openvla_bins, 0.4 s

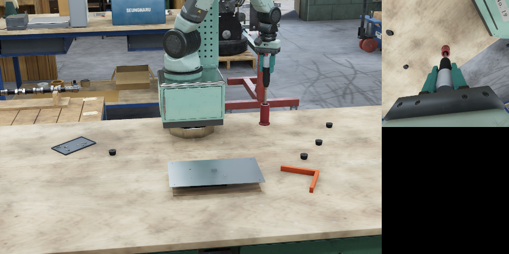R 314 -240 2145, 1 93 37, -91 -14 38, 31. Camera 838, -2 -93 -38

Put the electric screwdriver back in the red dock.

129 165 143 128 128 128 57
